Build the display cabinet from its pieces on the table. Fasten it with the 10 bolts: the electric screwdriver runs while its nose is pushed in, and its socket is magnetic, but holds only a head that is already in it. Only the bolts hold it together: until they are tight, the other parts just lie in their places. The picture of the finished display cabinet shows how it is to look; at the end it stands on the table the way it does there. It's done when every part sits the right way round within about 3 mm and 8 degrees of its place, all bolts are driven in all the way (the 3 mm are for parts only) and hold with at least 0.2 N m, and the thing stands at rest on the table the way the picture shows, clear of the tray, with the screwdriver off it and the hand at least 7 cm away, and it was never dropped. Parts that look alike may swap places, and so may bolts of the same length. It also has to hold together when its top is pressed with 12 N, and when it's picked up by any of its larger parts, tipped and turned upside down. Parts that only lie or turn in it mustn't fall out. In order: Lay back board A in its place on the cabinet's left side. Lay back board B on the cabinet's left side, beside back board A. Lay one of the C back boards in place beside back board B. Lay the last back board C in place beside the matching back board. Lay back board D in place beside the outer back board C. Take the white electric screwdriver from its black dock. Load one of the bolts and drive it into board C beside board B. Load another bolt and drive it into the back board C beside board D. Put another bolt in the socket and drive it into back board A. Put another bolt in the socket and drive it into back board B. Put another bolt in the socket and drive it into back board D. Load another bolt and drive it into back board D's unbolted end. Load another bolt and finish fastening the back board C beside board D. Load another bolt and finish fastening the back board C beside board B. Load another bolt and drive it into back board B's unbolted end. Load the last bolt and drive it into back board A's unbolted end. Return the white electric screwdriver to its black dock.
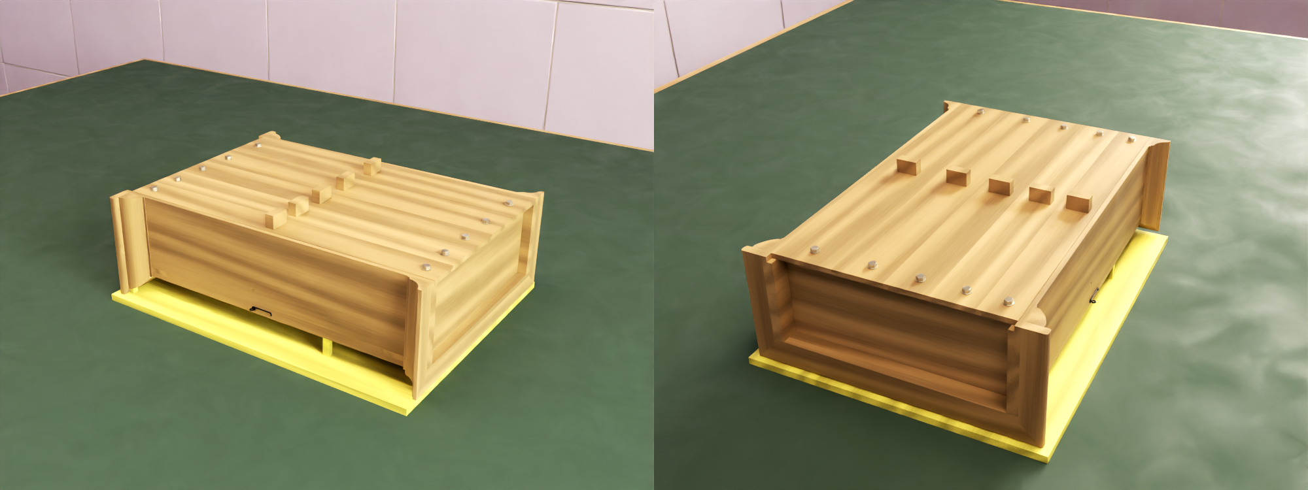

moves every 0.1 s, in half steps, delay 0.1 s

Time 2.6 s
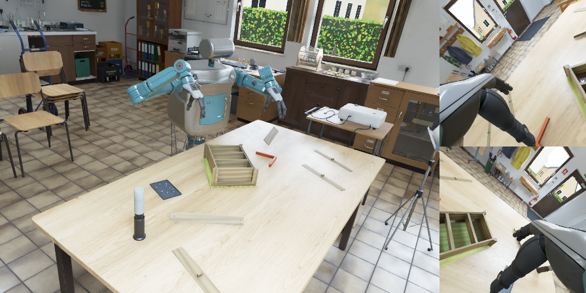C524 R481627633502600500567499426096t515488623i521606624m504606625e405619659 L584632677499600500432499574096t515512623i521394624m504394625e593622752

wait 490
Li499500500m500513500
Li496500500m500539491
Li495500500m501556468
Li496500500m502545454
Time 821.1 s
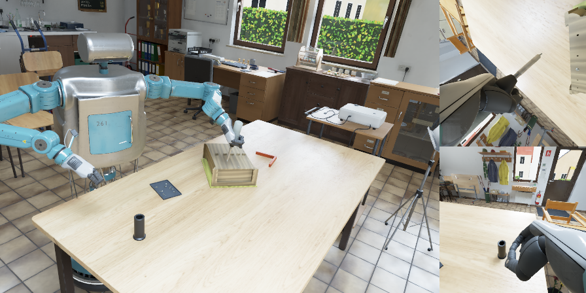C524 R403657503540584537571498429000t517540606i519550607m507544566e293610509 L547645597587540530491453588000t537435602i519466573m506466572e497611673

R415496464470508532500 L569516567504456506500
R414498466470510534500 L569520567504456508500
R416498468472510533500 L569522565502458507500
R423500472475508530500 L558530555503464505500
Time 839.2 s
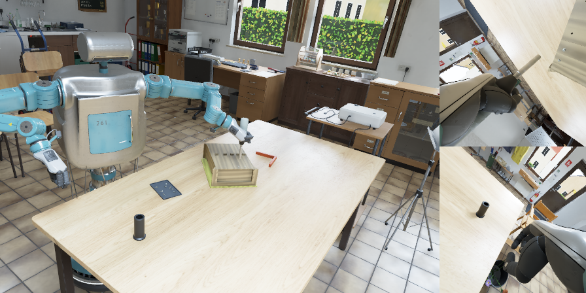C524 R377662497503600504583500444003t517534607i518560608m506544571e284607515 L549642609580529553455470584000t537435602i519466573m505466572e496612674

R532518530504464499500m500500502 L433482423499526502500
R530516529504464499500m500500502 L433482421499528502500
R530514529505464497500m500500502 L435480424497528501500e514504458
R532514530504464499500e532502479 L436482426497526501500
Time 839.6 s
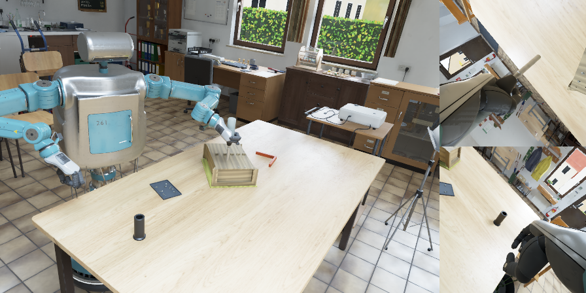C524 R384665504502600509595501468004t517534607i518561608m506543574e289609511 L534639592589529535474470592000t537435602i519466573m505466572e499614666

R536514526504464499500 L434488426499526502500
R536514526504464499500 L434488426499526502500m502492481
R530522531506464502500 L431490427499528502500
R532520530506464502500 L433486423499528502500
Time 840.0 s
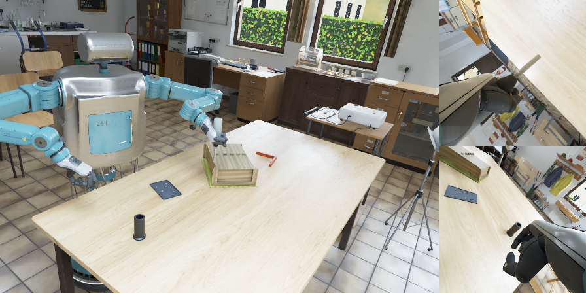C524 R392669510499599512600502495004t517534607i518561608m506543574e298610506 L520636575594529516493470595000t537435602i519466573m506466572e500616655

R532518531506464502500 L431484422499528502500
R534518532504464501500 L435482424499528502500
R534518530504464501500 L440478426500528500500
R534516530504464501500 L444478427499526502500
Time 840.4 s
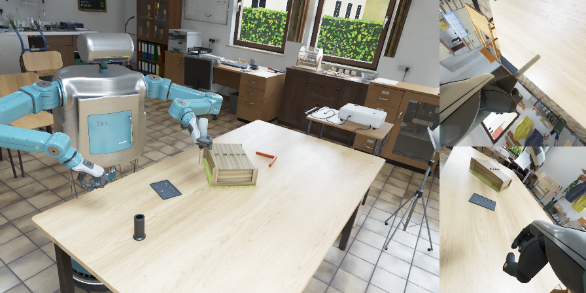C524 R399673516494599515597503523004t517534607i518561608m506543574e309614502 L506632557596529497512470595000t537435602i519466573m506466572e500617641

R532516530504464501500 L442480426499526502500m501492481e494492441
R533518528503464503500 L438480425499528502500
R535520528503464503500e570512491 L438480425499528502500
R535518528503464503500 L436480424499528502500
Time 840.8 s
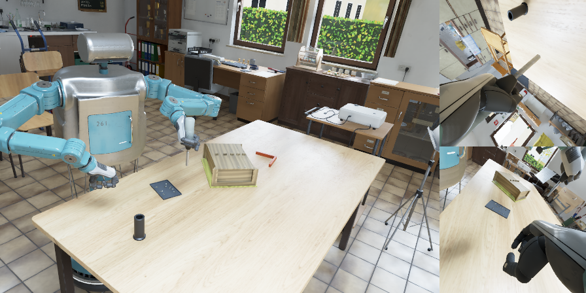C524 R406677522488598515587503549004t517534607i518561608m506543574e323617500 L493628540593530478531470590000t537435602i519466573m506466572e498616628

R533516528503464503500 L436482426499528502500
R535516528503464503500 L440482428499528502500
R534518530503464505500 L441480430499528502500
R530518531501468504500 L448482434499526502500e481484456
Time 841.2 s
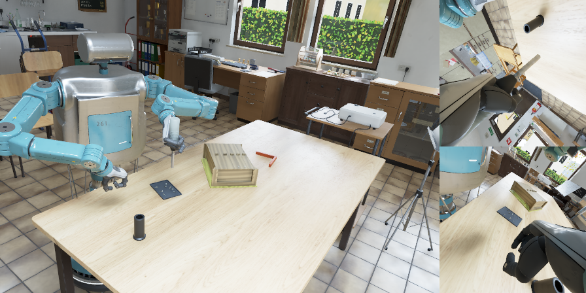C524 R414681528481597513571504571004t517534607i518561608m506543574e339621500 L479625523587530460549470582000t537435602i519466573m506466572e493615616

R527516528501472503500 L452488440499522502500
R518510521501478503500 L462492454499518502500
R513506513499486502500 L472496470502514501500
R508504507500492500500 L486496485
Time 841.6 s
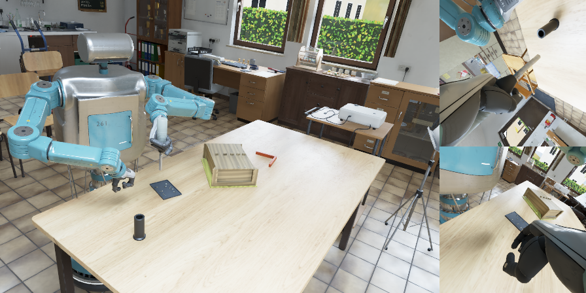C524 R418683533477597510558505582004t517534607i518561608m506543574e349623502 L470623512580529448559470575000t537435602i519466573m506466572e490613609

L496498494m500492481
R500500500500500500500
hold
L499498502
Lm501492481
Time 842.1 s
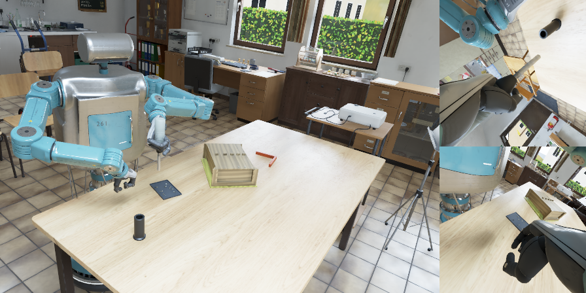C524 R418684533477597510557505582004t517534607i518561608m506543574e349623503 L470623512580530448560470575000t537435602i519466573m505466572e489613608

B500502503
L500498500501500503500 B499510514
B497521532
B494531547
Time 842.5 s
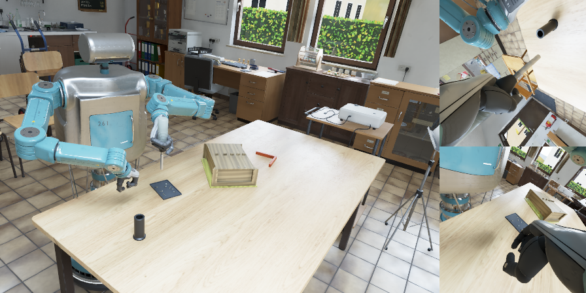C524 R425684538477597509553504585004t517534607i518561608m506543574e358623505 L477623519582530452556470577000t537435602i519466573m505466572e493613617

B493537557
Lt497495497i502491481 B493539559
B494536555
B495529544
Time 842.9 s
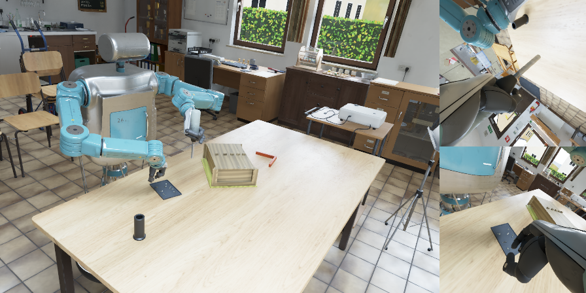C524 R451684564475597505537505593004t517534607i518561608m506543574e390623519 L506623554589530467542471586000t537435602i519466573m505466572e504613653

L496498499502500501500 B497518528
B499507510
hold
hold
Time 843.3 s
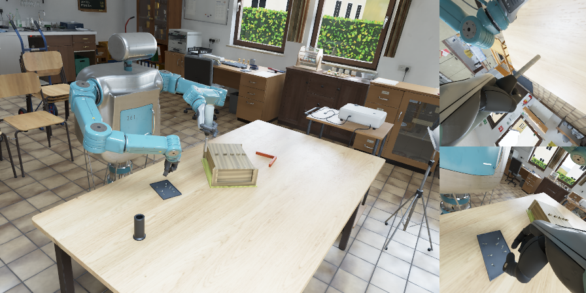C524 R457684571475597503532505595004t517534607i518561608m506543574e399623524 L512623565591530471538470588000t537435602i519466573m505466572e505613663

hold
Lm502492481
hold
hold
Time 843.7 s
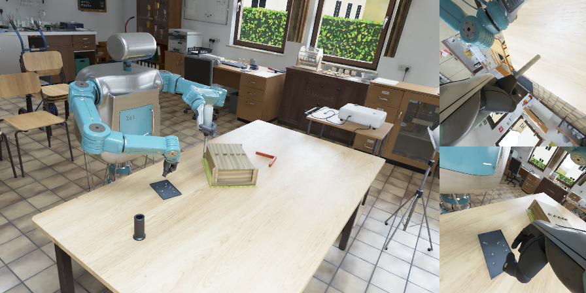C524 R457683571475597503532505595004t517534607i518561608m506543574e399623523 L512623564591530471537470588000t537435602i519466573m506466572e505612663

hold
Lm501492481
hold
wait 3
R500514500
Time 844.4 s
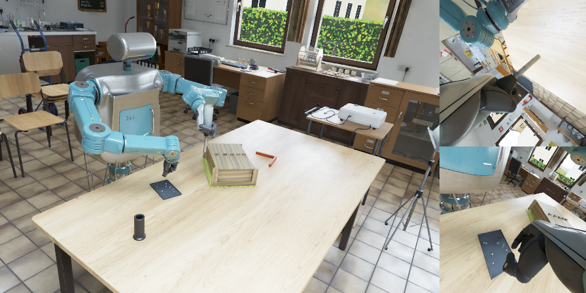C524 R457684571475597503532505595004t517534607i518561608m506543574e399623523 L512623565591530472537470588000t537435602i519466573m506466572e505612663

R500540500
R499568502
R499588502499500502500
R500586500
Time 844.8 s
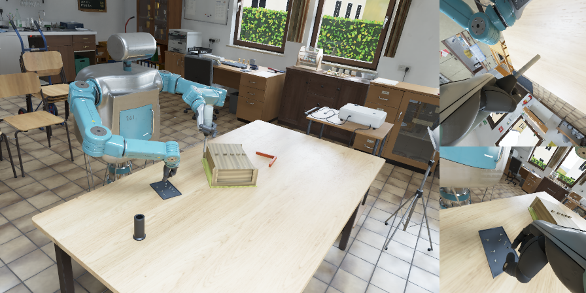C524 R457694571475597504532505595004t517534607i518561608m506543574e400630527 L512623565591530472537470588000t537435602i519466573m506466572e505612663

R500568500e509528518
R499540502
R499516502 Lm500492481
hold
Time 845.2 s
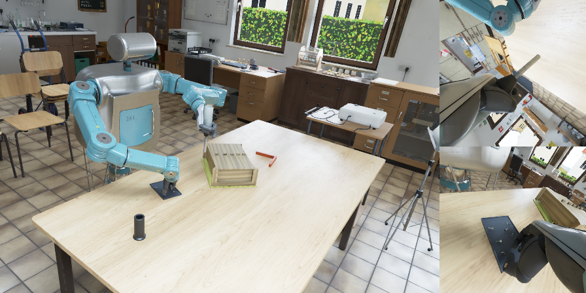C524 R457707571474597503532505595004t517534607i518561608m506543574e401635529 L512623565591530472537470588000t537435602i519466573m506466572e505613663

hold
hold
hold
Lm501492481
R498500499
hold
hold
R500500500
hold
Lt498496498
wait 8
Lm502492481
hold
hold
hold
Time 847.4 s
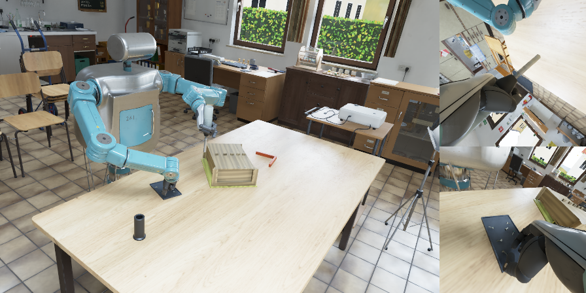C524 R457707571474597503532505595004t517534607i518561608m506543574e401635529 L512623565591530472537470588000t537435601i519466573m505466572e505613663

hold
Lm501492481
hold
hold
hold
hold
hold
hold
Lt497495497
Lm500492481
hold
hold
Li501490481
hold
hold
Lm501492481
hold
hold
Lt497495498
hold
hold
Li502491481
Lt497495497
Lm502492481
hold
hold
hold
hold
hold
hold
Lm501492481
Lt498495497
hold
Li502491481
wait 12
Lm500492481
hold
Lt497495496
hold
hold
hold
Lt498496498m501492481
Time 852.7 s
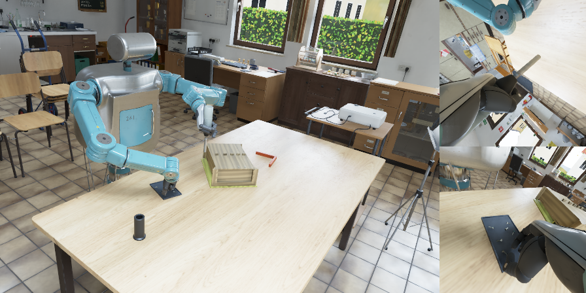C524 R457707571474597503532505595004t517534607i518561608m506543574e401635529 L512623565591530472537470588000t537435602i519466573m506466572e505613663

hold
hold
hold
Lt498496499
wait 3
Lt497495497
hold
hold
Lm502492481
hold
hold
R497502501
R493504502
R491506501500498500500
R491506501
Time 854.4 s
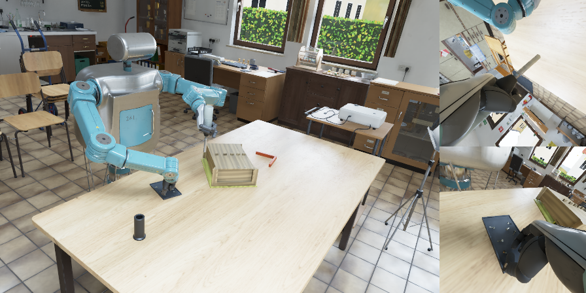C524 R456708572474597503532505595004t517534607i518561608m506543574e400635529 L512623565591530472537470588000t537435602i519466573m506466572e505613663

R493508502 Lm501492481
R496510501
R496510499
R498510499
